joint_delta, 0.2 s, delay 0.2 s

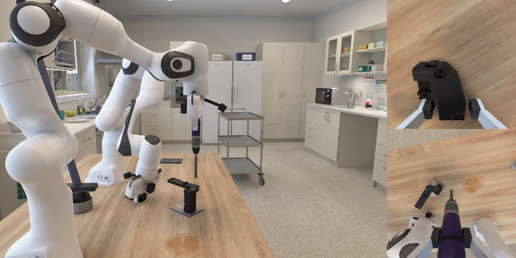R joints 0 -16 25 128 7 66 31, 480 -144 373, 0 0 -100, -17 -98 0, 30. L joints 5 25 40 154 -30 24 44, 244 76 20, -23 14 -96, 50 87 1, 50. Camera 425 -1118 524, 5 99 -16, 100 -5 0

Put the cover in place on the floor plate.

R500500500499500502501471 L500500500500500500500484
